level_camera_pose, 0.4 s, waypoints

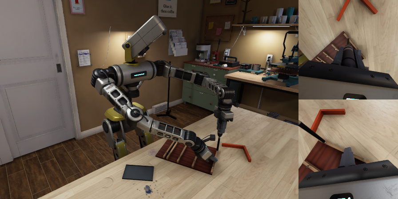R 348 645 796, 72 68 11, 16 0 -99, 0. L 394 514 885, 0 100 -1, 18 0 -98, 29. Base. Camera 679, 0 36 93, 100 0 0
R587661449572568511516500401000 L598629471500600499518500402029 B500500500

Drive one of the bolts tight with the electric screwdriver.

R586665449570571511516500401000 L599631471500600499518499402000
